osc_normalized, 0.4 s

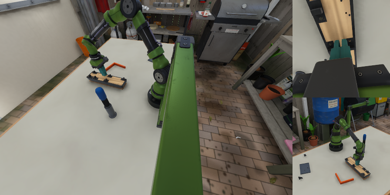R 435 -76 80, -7 0 -100, -9 -100 0, 5. Camera -3 427 540, 14 -60 -78, -97 -23 0

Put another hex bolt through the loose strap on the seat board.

[0.002, -0.034, -0.035, 0.000, 0.000, 0.000, 0.91]
